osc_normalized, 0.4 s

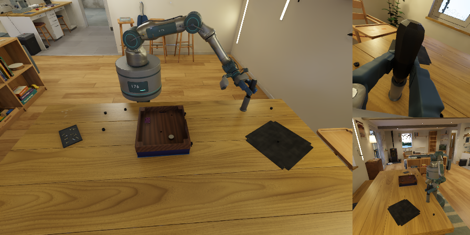R 398 741 914, 89 35 -30, 36 -93 0, 31. Base. Camera 1226 200 1467, -74 7 -67, 7 100 2

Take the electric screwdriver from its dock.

[0.003, -0.006, 0.353, 0.000, 0.000, 0.000, 1.00, 0.000, 0.000, 0.000]
